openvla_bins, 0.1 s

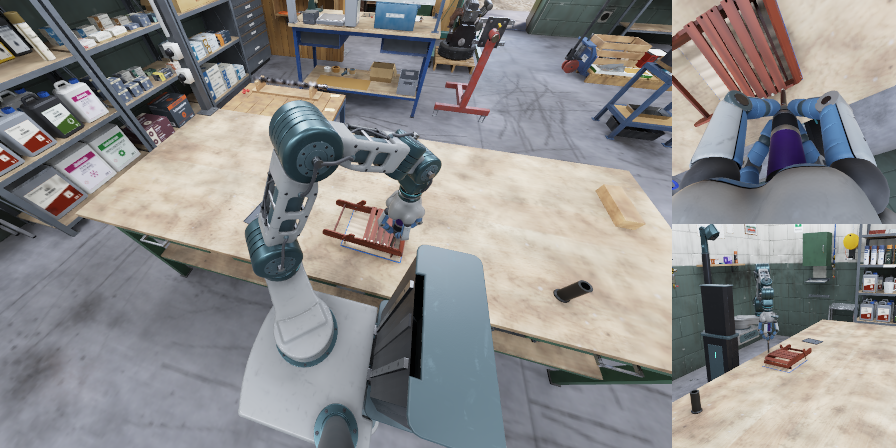R 198 17 722, 3 59 80, 5 80 -59, 20, tips 0 -20 155, 20 0 156, 0 19 155, -20 0 154. Base. Head -75 54. Camera 774, 0 -59 -81

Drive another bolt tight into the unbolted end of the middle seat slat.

127 125 125 128 128 128 8 128 128 128 128 128 128 128 128 128 128 128 128 128 128 128 128 128
